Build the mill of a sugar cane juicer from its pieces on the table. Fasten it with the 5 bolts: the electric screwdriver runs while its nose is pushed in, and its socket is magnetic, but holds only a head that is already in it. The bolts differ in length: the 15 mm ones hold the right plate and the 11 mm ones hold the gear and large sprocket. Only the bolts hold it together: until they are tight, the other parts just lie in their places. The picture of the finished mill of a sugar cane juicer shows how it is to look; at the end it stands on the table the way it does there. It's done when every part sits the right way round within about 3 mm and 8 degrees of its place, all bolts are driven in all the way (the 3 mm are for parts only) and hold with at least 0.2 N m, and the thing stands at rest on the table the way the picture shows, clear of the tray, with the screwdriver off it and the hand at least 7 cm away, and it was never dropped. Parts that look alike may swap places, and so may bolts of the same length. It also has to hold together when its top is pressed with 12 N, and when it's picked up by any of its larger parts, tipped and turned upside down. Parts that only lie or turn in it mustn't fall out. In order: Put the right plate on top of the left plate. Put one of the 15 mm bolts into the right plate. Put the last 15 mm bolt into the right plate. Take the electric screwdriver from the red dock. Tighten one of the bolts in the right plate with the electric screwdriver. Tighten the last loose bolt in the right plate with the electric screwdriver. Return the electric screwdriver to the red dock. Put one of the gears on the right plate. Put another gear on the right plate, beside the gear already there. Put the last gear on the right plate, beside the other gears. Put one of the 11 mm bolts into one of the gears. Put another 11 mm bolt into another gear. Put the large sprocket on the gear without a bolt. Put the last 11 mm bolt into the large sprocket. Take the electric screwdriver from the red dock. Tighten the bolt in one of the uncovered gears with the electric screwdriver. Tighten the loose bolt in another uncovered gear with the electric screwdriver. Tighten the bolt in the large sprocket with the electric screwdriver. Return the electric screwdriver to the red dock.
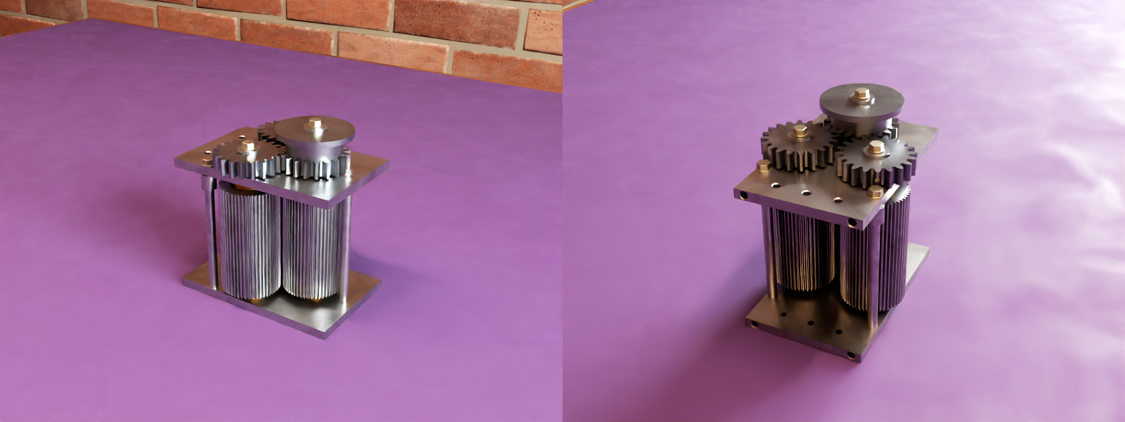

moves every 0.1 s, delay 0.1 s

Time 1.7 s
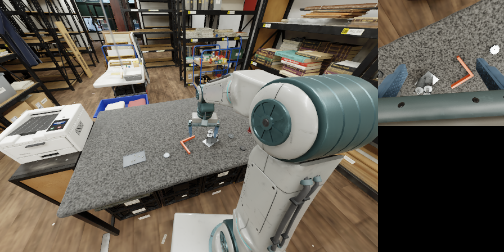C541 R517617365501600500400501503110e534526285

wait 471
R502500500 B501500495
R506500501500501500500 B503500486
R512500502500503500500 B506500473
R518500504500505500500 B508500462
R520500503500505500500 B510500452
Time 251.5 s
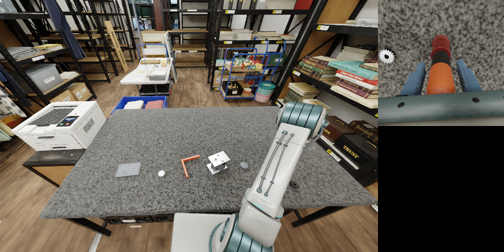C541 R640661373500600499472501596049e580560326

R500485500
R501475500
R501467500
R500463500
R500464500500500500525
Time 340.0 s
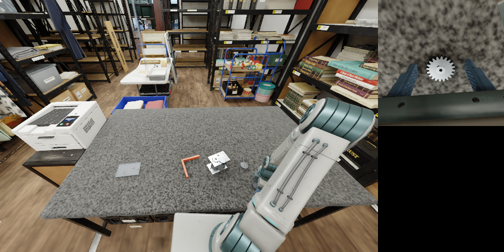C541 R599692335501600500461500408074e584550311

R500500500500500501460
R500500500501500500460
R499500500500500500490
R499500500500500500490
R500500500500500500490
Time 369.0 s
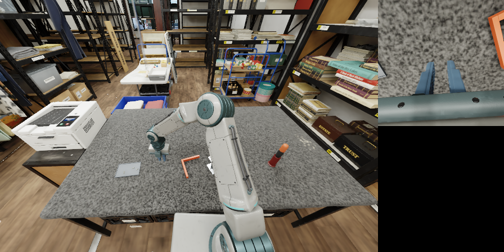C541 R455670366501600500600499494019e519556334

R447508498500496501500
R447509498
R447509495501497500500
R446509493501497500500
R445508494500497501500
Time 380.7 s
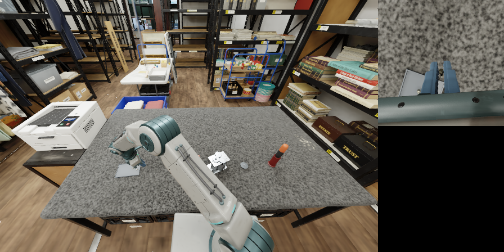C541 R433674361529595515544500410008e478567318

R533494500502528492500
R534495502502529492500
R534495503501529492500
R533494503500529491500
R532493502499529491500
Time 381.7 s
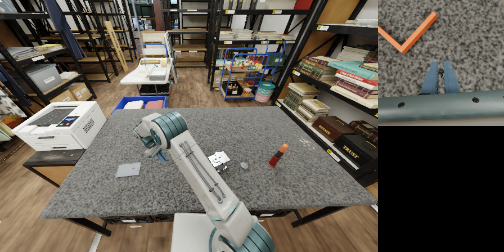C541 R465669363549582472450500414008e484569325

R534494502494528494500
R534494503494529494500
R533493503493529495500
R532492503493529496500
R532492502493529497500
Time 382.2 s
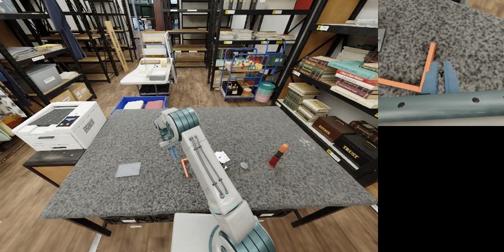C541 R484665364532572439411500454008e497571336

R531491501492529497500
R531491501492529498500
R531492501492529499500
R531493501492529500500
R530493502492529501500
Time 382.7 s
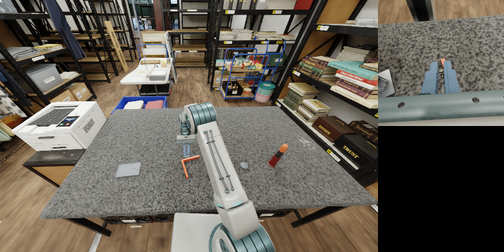C541 R498661364501563422400500499008e510570342

R530494502492528502500
R531494501492528502500
R532494499492529503500
R532494499493529504500
R532494499494529504500
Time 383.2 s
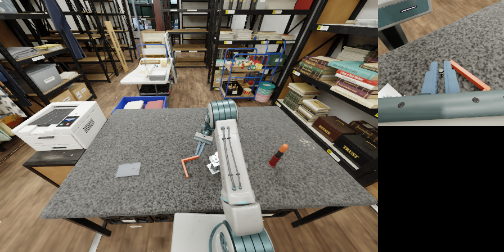C541 R513658364459551425412500548008e528568345

R532494499494529505500
R532493499494529506500e534496494
R534492499495529507500
R534492498495528507500
R535492497496528507500
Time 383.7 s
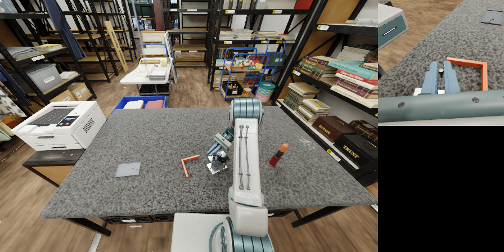C541 R530654364421539452448499585008e547565342

R534493498497529507500
R532495499498528507500
R529497499499525507500
R524504499499520506500
R517513500500514504500
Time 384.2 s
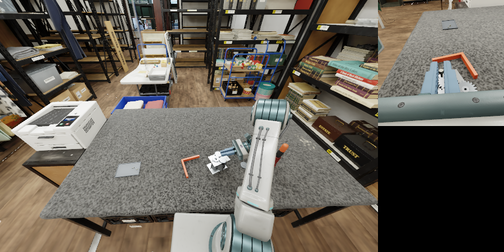C541 R547652363403525496496499600008e567563336

R510520500500508502500
R504520500
R501515499500501500500
hold
R500502500
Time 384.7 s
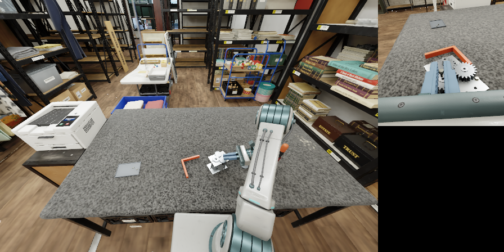C541 R550659363403523504504499600008e571568338

hold
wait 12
R499501500
R498501501
R497501501
R498502501
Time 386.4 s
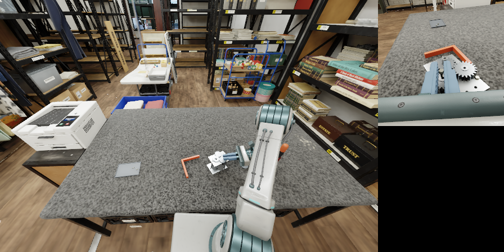C541 R549660363403523504503499600008e571569339

R499502500
R500502500
hold
R500502500
hold
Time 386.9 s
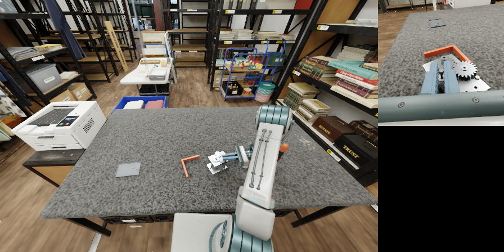C541 R549661363403523503503499600008e571569339

R500502500
hold
R500502500
hold
R500502500
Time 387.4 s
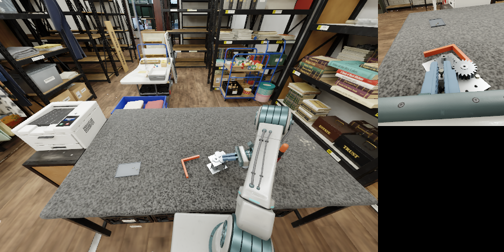C541 R549662363403523503503499600008e571570339

hold
R500502500
hold
R500502500
hold
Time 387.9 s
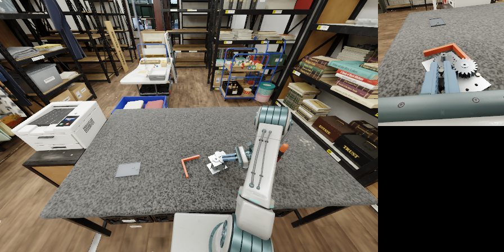C541 R549662363403523503503499600008e572571340

R500502500
hold
R500502500
hold
hold
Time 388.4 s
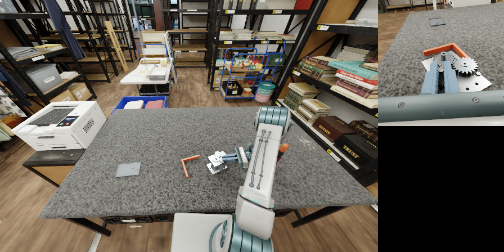C541 R549663363403523503503499600008e572571340

R500502500
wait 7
Re535494478
hold
hold
hold
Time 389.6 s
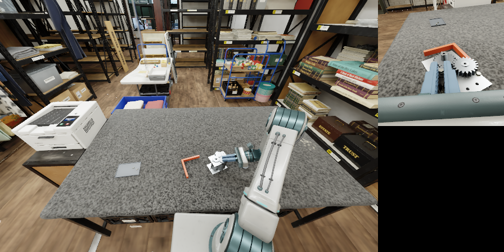C541 R548664363403522504503499600008e580571335

hold
hold
hold
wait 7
R501501500500500499514
R501501500500500499511
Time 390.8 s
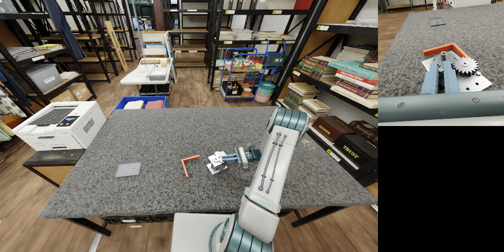C541 R548664363403523503503499600008e581570335

hold
R500500500500500500500
hold
R499499500
hold
R500499500
R500499500
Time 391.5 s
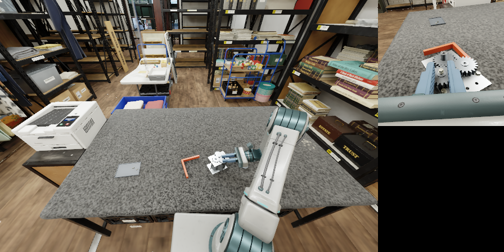C541 R548664363403523503503499600019e581570334

hold
hold
hold
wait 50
R502495499
R503487499500500500493
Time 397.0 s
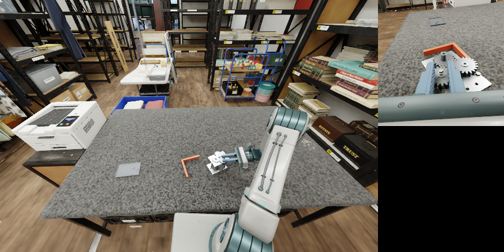C541 R548663363403523503503499600019e580570334

R501482499500500499500
R495481501500499498500
R486487502500498495500
R476495503500497493500
R466502503500496491500
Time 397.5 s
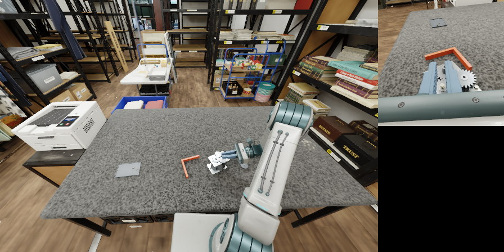C541 R544656364404529501501499600012e574561331

R459506505500495489500
R455509506500494488500
R453510505500494487500
R451510504501494487500
R448508502501494486500
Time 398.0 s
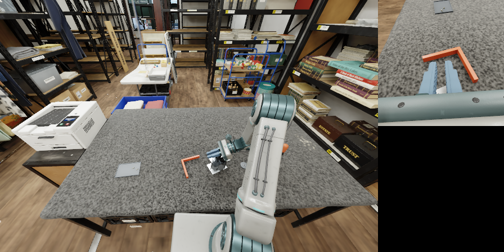C541 R524660366412547493492500600012e561556332

R448507501502494486500
R449505500502495486500
R450505497502494487500
R449507495502494487500
R449509494503494486500
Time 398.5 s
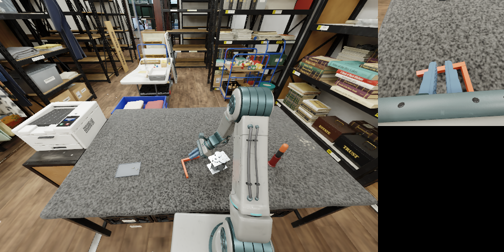C541 R497663366426566486481500598012e541549330

R450509494504494486500
R451509495504494487500
R452510496504494487500
R452509496504494487500
R452507494504494487500
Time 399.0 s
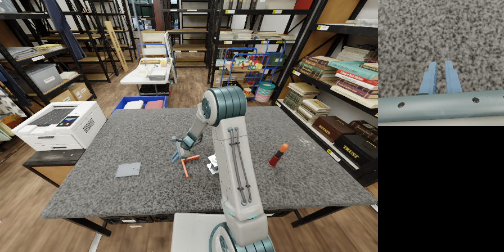C541 R472668363446583483470500596012e522547326

R452506494504495487500
R452507495505495487500
R453508497505494487500
R453509498506494487500
R453508499506494488500
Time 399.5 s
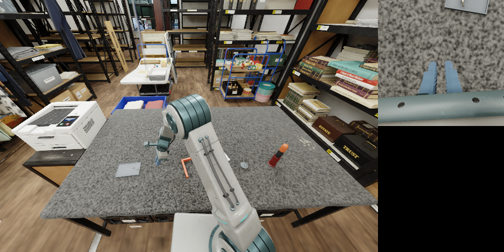C541 R448672361468594486461501592012e499551319

R453508498506494488500
R453508499506494488500e452526478
R452508499506494488500
R456509499506495489500
R462511499506495491500
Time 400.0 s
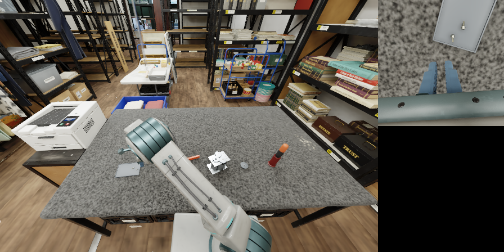C541 R421677360492600494451501587012e470567308

R472517500505496493500
R481524501503497495500
R490525501502499498500
R496520500
R499511499
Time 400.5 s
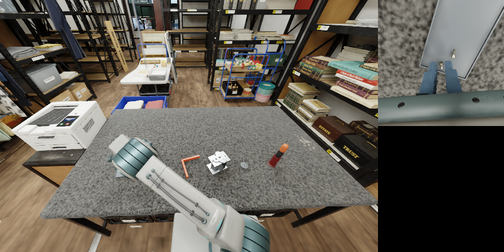C541 R412687360500600499447501585012e462579306

hold
R500501500
hold
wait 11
R501505501
R501510501500500499500
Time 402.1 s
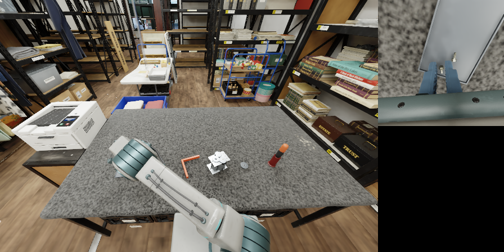C541 R412689360500600500447500585012e461580306

R501510501
R500505500
R501503500
hold
R500503500
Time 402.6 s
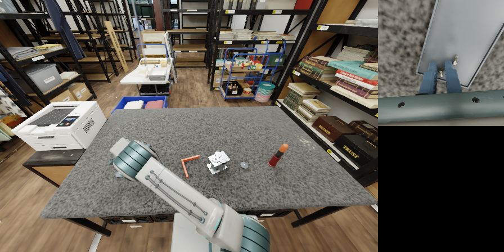C541 R412692360501600500447501585012e460583307

hold
R500503499
hold
R500502499
R500502499500500500488
hold
R500502500
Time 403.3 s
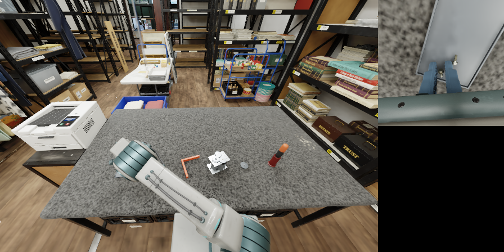C541 R412692360500600500447500585008e460583307

hold
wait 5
Re502500504
hold
hold
hold
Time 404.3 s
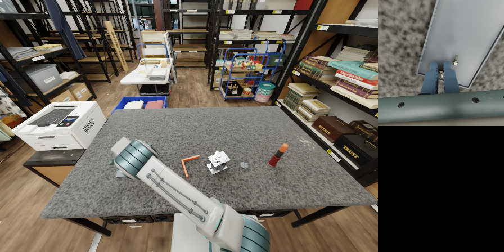C541 R412692360500600500447500585008e460583308

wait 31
R500499500
R500492500
R502482500500498500500
R507474500499496502500
R515472501497492504500
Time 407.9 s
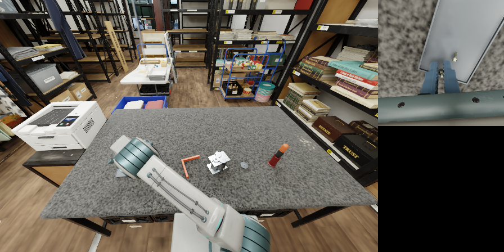C541 R413688360500600500446500584008e461580308

R525476502495486506500
R534481503494481507500
R540486503491477508500
R544489504489475508500
R547490505488474508500
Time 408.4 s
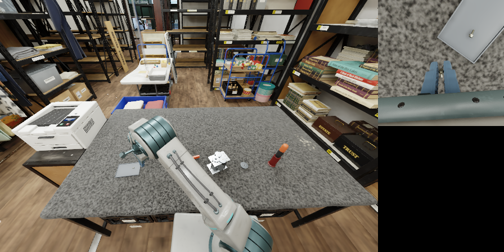C541 R428678361490599488423500564008e476566315

R549490505488474507500
R549489505487473506500
R549490505486473505500
R548490505486473503500
R547489505486474502500
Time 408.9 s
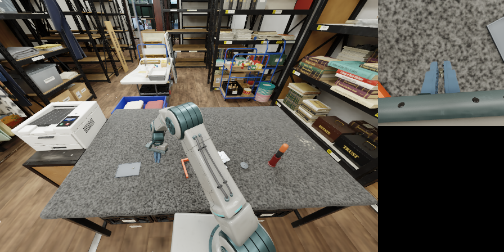C541 R453672364491592461402500522008e495563329

R547489504486474500500
R548489504486473499500
R547488504486473498500
R547487505487473497500
R548487505487474495500
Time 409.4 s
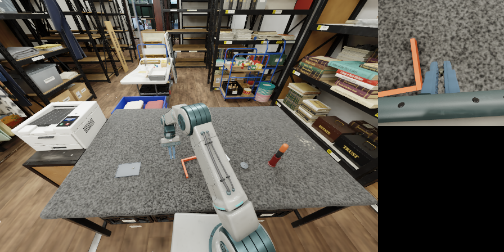C541 R477666367515580441403499475008e503568338

R549488506487474494500
R549488506488473492500
R549489505489473491500
R549488505490473490500
R549489506490473490500
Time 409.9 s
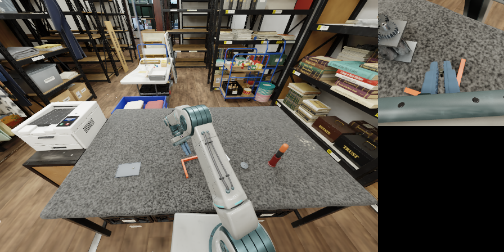C541 R505659370555561442428499431008e505571341

R549489506491473489500
R549490505493473488500
R549489505494472487500
R548490505495472487500
R547491505496473487500
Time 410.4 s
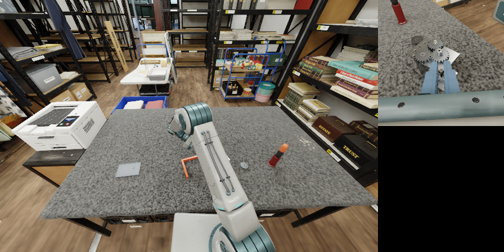C541 R527654373584542466463499407008e505567338

R544493504498476488500
R537496503499479490500
R528503503500483492500
R519513502500488495500
R511520501500493497500
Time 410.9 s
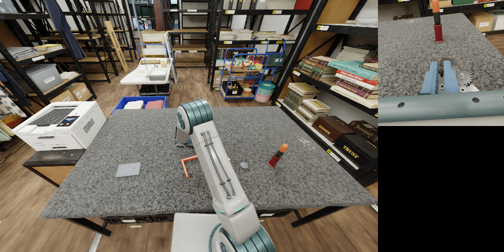C541 R546653375597524498498499400008e504562334

R504520501
R500515501
hold
R500502500
hold
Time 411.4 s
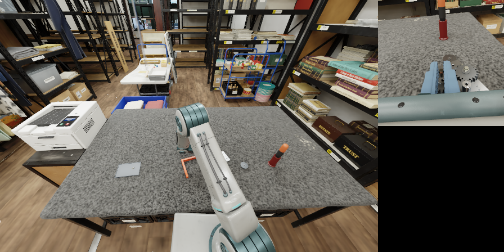C541 R547660375597523502502499400008e502568337

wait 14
R499501500
R499502500
R498502500
hold
R499501499
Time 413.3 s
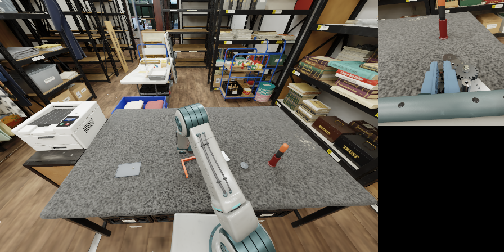C541 R547661375597523502502499400008e501568337

R500502499
R500502500
R500502500
R500502500
hold
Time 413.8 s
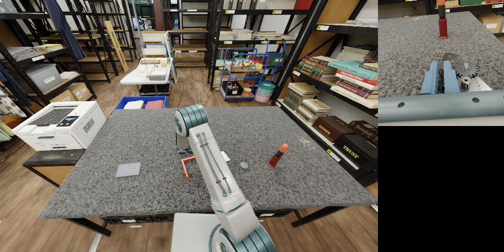C541 R547662375597523502502499400008e501569337

R500502500
hold
hold
R500500500
R500501500
